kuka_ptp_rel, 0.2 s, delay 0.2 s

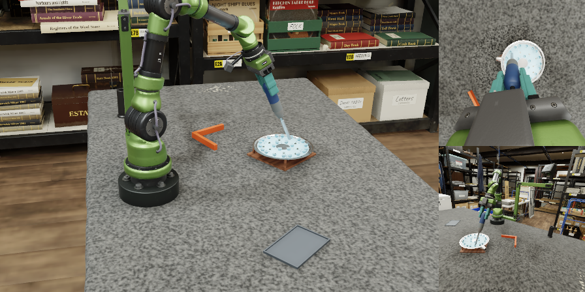R joints -28 8 4 108 -33 50 18, 405 191 976, 44 1 -90, 19 -98 8, 34. Camera -90 -1337 1534, 19 88 -43, 98 -21 1

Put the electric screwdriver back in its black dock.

PTP_REL {A1 -0.33, A2 -1.13, A3 0.12, A4 1.31, A5 -0.95, A6 -0.83, A7 1.68}
GRIP(0.9)
